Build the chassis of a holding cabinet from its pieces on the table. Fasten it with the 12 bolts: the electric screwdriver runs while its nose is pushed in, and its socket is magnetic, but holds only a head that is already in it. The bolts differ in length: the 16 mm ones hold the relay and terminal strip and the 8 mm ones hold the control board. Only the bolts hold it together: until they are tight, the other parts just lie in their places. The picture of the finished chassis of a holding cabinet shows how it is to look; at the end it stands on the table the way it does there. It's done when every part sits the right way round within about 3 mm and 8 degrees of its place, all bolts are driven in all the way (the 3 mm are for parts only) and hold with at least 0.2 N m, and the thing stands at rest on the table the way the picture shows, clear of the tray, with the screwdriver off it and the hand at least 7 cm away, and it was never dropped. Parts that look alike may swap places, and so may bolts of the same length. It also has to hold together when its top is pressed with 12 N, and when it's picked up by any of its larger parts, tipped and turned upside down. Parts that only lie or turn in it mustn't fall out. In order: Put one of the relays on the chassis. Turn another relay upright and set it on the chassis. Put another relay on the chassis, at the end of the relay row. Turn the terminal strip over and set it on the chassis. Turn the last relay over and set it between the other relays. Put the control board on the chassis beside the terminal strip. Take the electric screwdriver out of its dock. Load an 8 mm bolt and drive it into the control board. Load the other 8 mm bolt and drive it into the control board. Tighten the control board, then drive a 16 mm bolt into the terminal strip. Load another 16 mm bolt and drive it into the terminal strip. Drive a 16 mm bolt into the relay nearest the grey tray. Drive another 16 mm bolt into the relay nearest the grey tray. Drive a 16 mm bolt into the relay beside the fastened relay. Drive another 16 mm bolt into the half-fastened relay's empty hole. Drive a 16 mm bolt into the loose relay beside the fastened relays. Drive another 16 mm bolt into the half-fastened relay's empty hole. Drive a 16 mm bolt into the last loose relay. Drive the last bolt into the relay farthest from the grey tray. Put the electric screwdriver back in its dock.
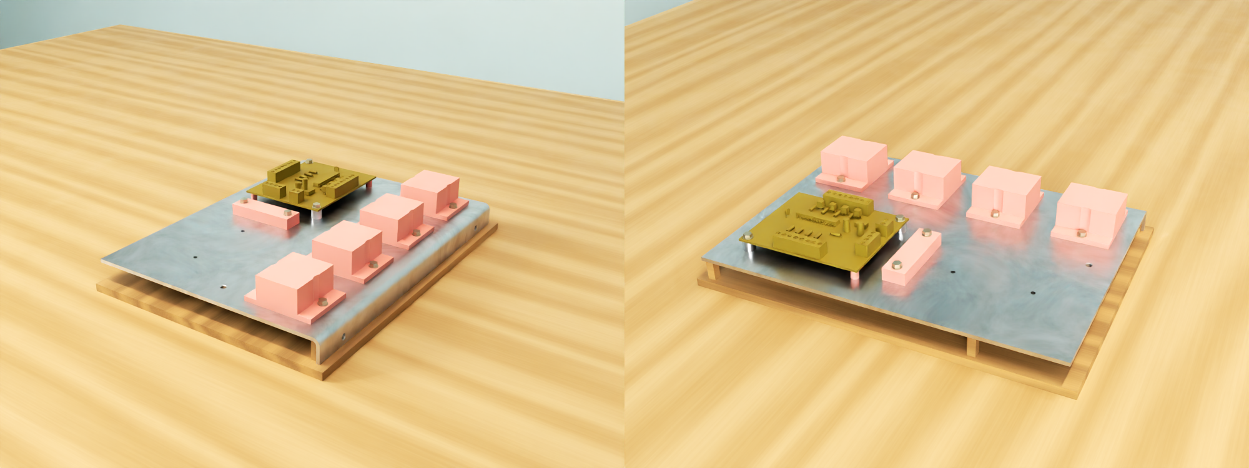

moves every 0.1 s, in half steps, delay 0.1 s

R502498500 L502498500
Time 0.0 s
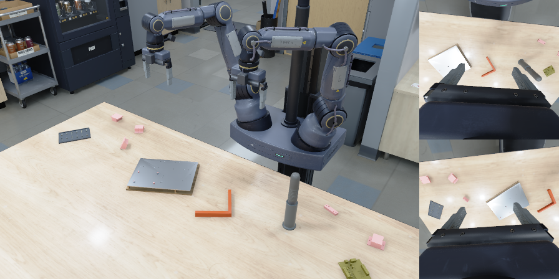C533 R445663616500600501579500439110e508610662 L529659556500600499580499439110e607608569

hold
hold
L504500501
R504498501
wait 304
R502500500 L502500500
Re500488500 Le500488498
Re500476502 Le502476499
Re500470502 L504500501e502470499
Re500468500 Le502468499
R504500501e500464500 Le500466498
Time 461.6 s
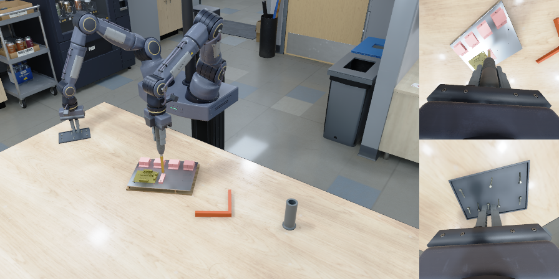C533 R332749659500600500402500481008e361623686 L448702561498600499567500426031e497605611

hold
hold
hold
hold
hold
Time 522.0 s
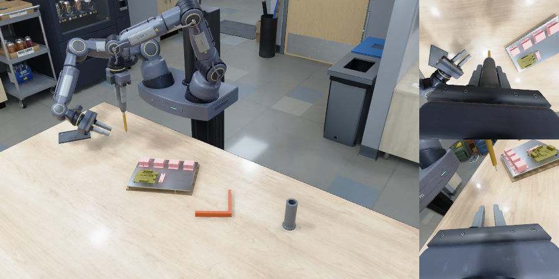C533 R381730627587549493476531408020e344655690 L406682609497600499568501426031e480597625

R423516558542534567491 L570516438
R416512561539540571500 L579520436
R416508561531544569500 L579520434
R420508560525544568500 L576522431
R432514554519540560500 L571524432
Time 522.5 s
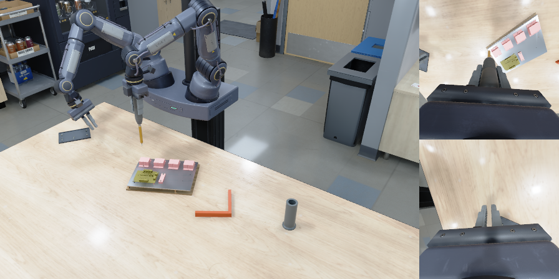C533 R359734644537593495425527439009e355623695 L426687591497600499568501426031e491596622

R444518545513534548500 L564522435
R459522536510526537500 L553520447
R474524525506516526500 L540518460
R484522515503508515500e509508478 L526516477
R493516504 L513512489
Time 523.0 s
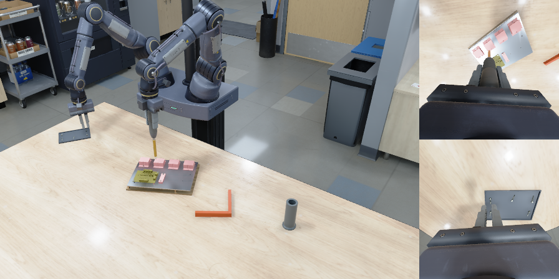C533 R347739653501600500407501462011e368613688 L440694576497600499568501426031e497598619

R498510501502502500500 L504504499
L502498500
hold
hold
hold
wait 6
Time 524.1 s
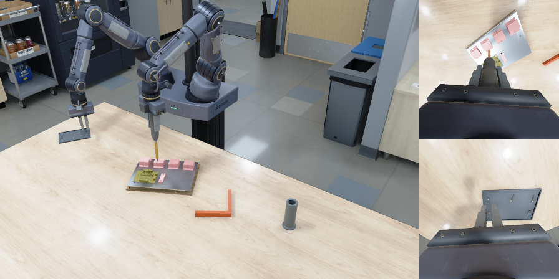C533 R346741653500600500407500463011e367615686 L441695575497600499568501426031e498599618

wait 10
R502502500501498496500 L502502500
R505506497502498492500 L502508499
R506514493505498489500 L502516499
R504522493506498485500 L502524500
R503524495505500489500 L502522500
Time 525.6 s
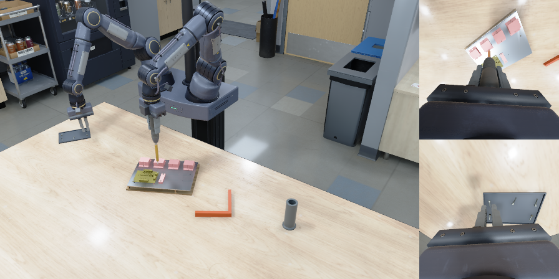C533 R347744652507600503408508462011e365618686 L441698575497600499568501426031e497600617

R502522499501500494500 L501514502
R502516499 L501510502
R502508500 L500508502
R502502500 L500506502
L501506502
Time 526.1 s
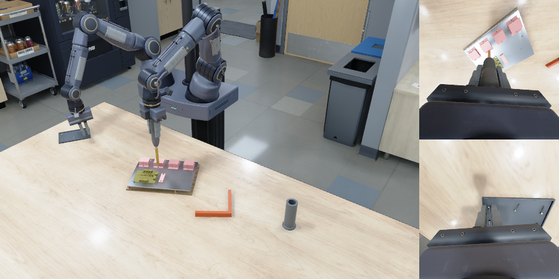C533 R347748651511599504408512462011e361623684 L441702575498600498568501426031e496601615

hold
R500500502500500500496
L501504502
hold
R502498500
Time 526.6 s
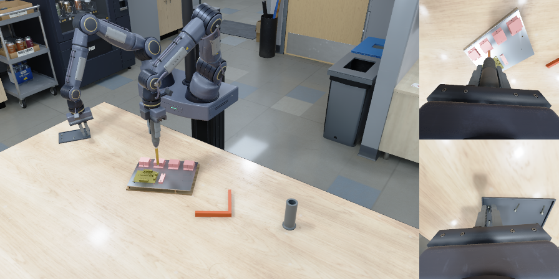C533 R347748651512599505408512462006e361624684 L441702575497600498568501426031e496601615

R502498500500500500497
hold
hold
hold
hold
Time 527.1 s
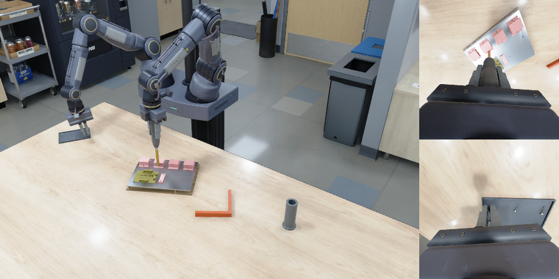C533 R347748651512599505408512462006e361624684 L441703575497600499568501426031e495602615

hold
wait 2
L501500502
R500496502 L501504504
R498496501 L500506502
R494496499 L500506502
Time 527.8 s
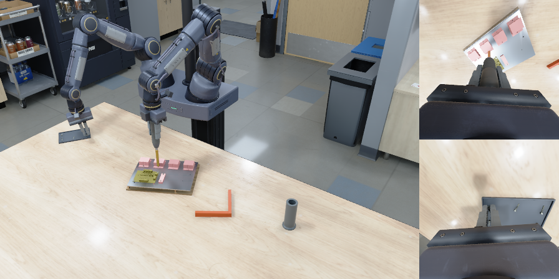C533 R347748651512599505408512462006e361624684 L441704575497600498568501426031e495602615

R494498499 L500508500
R496500499 L500510500
R498502500 L500508500
R498500500500500500504 L500508502
hold
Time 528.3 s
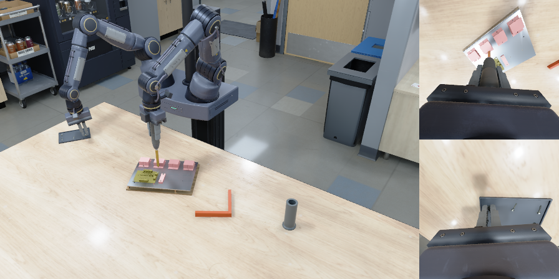C533 R346748651512599505408513462006e361624684 L441705575498600499568501426031e494602614

L502508500
hold
hold
hold
hold
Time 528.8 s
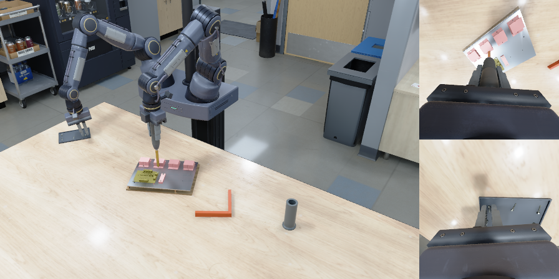C533 R346748650512599505408513462010e361624684 L441705575498600499568501426031e494602614

hold
hold
hold
hold
hold
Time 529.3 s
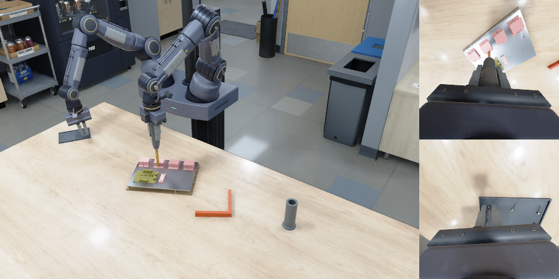C533 R346748650512599505408513462010e361624684 L441705575498600499568501426031e494602614

hold
R502500500500500502500
R501500502499500506500 L501506502
R501500506496500509500 L503508505
R498498510495502513500
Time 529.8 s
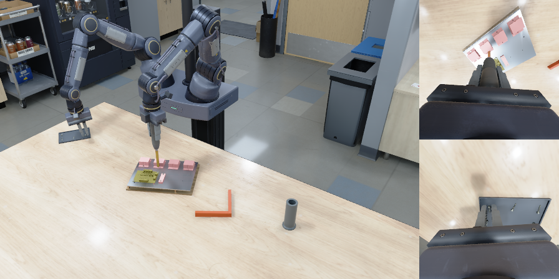C533 R346748651509600504408510462010e362624683 L441706575498600499568501426031e494602614

R496498509495502513500 L501508502
R499502506496502509500 L501508502
R501504504499500506500
R501504502
hold
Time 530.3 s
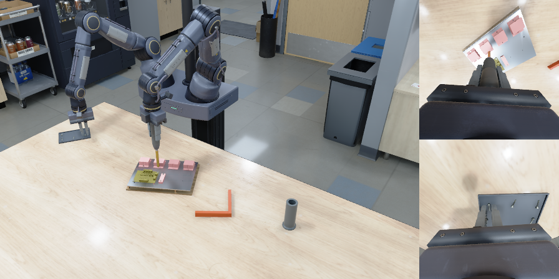C533 R345749652500600500407500462010e365621682 L441706575498600498568500426031e494602614

hold
hold
hold
hold
L502506500
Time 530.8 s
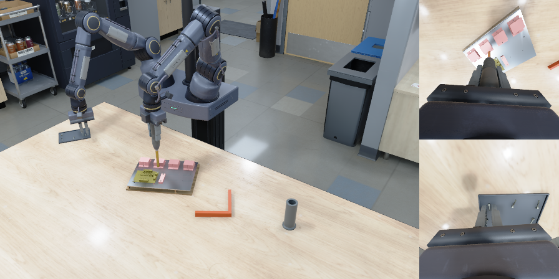C533 R345749652500600500407500462010e365621682 L441706575497600498568501426031e494602614

hold
L501508502
hold
hold
hold
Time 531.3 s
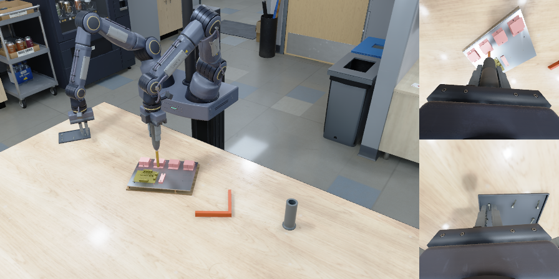C533 R345749652500600500407500462010e365621682 L441706575497600499568501426031e494602613

hold
hold
hold
L501508502
hold
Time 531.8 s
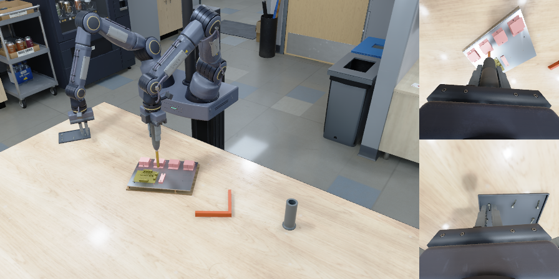C533 R345749652500600500407500462010e365621682 L441706575497600499568501426031e494602613

hold
hold
L501508502
hold
hold
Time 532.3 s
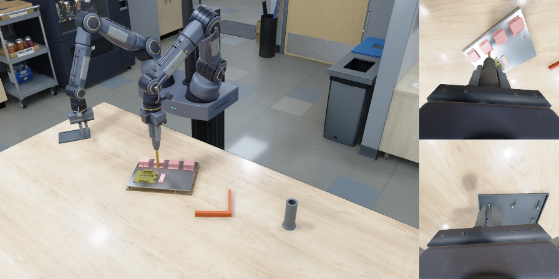C533 R345749652500600500407500462010e365621682 L441707575497600499568501426031e494603613

hold
hold
L503506503
hold
hold
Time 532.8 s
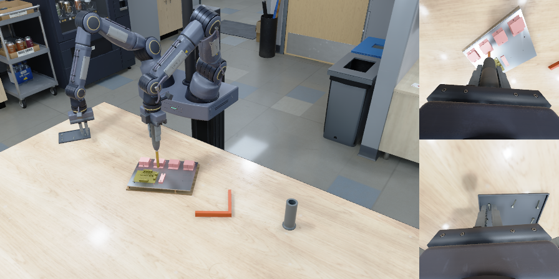C533 R345749652500600500407500462010e365621682 L441707575497600498568501426031e494603613

hold
R500500500500502500490
L501502502500498500500
L501498502500494500500
L501496502500492500500
L501494502500494500500
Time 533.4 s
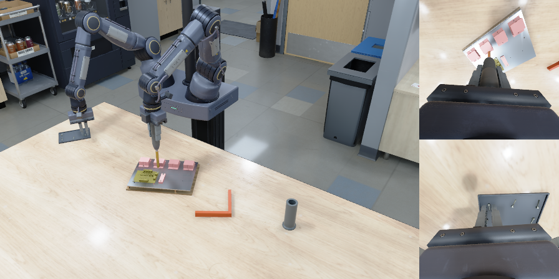C533 R345749652500600500407500463004e365621682 L441706575497600498570501428031e494602614

L501494502
L501492504
L501488504
L501488502
L501492502
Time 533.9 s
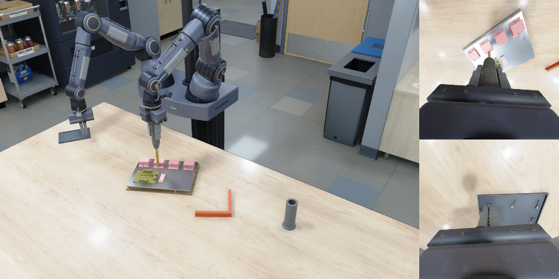C533 R345749652500600500407500463002e365621682 L441705575497600498571500430031e495602615

hold
R501500502
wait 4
R501496502 L501494502
R501488502 L501490502
R505478497499496498500 L501484502
